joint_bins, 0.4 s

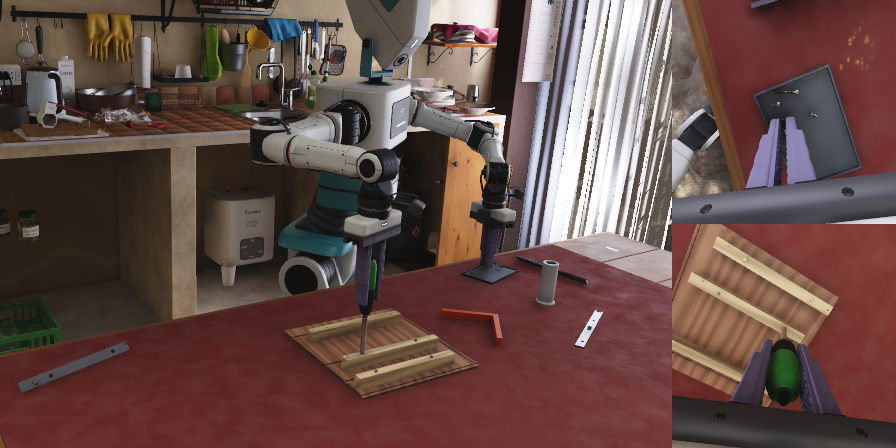R joints 90 104 -89 82 -91 92 -3, 262 -676 158, -1 -1 -100, -32 -95 1, 30. L joints 75 18 -94 94 -105 82 130, 421 29 20, 0 0 -100, 79 -61 0, 7. Torso joints 342. Base. Camera 589 -1949 702, -29 91 -29, 95 31 5

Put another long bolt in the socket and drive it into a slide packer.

128 128 128 128 128 128 128 0 128 126 129 122 129 128 124 16 128 128 128 128
